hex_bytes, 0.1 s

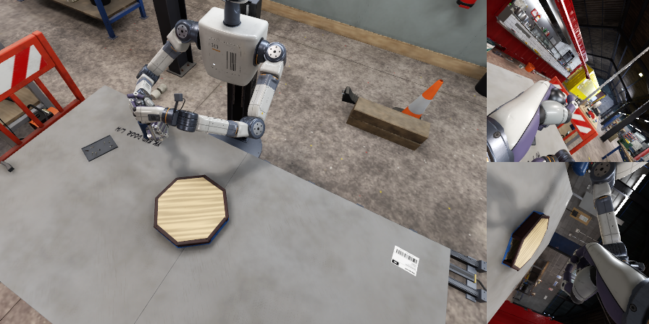R -331 849 640, -8 20 -98, 100 -2 -9, 0, tips 18 39 106, 20 51 108, 6 45 63, -10 43 56, -22 41 51. L -378 656 696, -67 -5 74, 73 15 67, 0, tips 36 -64 103, 19 -35 73, 5 -33 72, -9 -29 69, -21 -28 67. Base. Camera 1048, 4 84 54, 100 -5 0

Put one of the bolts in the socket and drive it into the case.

8067F97F98467FE80FFFF800800800800800800800800800800800800800800800800800800800800800FFF800800800800800800800800800800800800800800800800800800
